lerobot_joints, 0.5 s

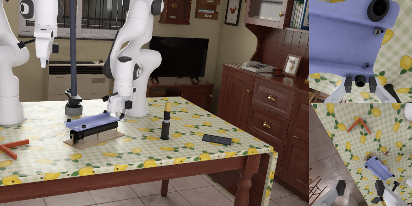R joints 41 -23 -25 132 -11 70 -48, 489 -261 389, 0 -1 -100, -94 34 0, 55. L joints 11 5 23 153 -4 23 73, 404 124 113, 0 0 -100, -58 81 0, 31. Camera 2086 -572 699, -85 44 -27, 44 89 9
{"right_j1.pos": 41.4, "right_j2.pos": -23.3, "right_j3.pos": -24.9, "right_j4.pos": 132.1, "right_j5.pos": -10.5, "right_j6.pos": 69.7, "right_j7.pos": -48.0, "right_grip.pos": 69, "left_j1.pos": 11.0, "left_j2.pos": 4.6, "left_j3.pos": 22.6, "left_j4.pos": 153.1, "left_j5.pos": -4.3, "left_j6.pos": 22.8, "left_j7.pos": 73.0, "left_grip.pos": 38}

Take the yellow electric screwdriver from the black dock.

{"right_j1.pos": 41.4, "right_j2.pos": -23.3, "right_j3.pos": -24.9, "right_j4.pos": 132.1, "right_j5.pos": -10.5, "right_j6.pos": 69.7, "right_j7.pos": -48.0, "right_grip.pos": 69, "left_j1.pos": 10.4, "left_j2.pos": -2.4, "left_j3.pos": 23.9, "left_j4.pos": 154.5, "left_j5.pos": 9.3, "left_j6.pos": 25.6, "left_j7.pos": 55.6, "left_grip.pos": 38}
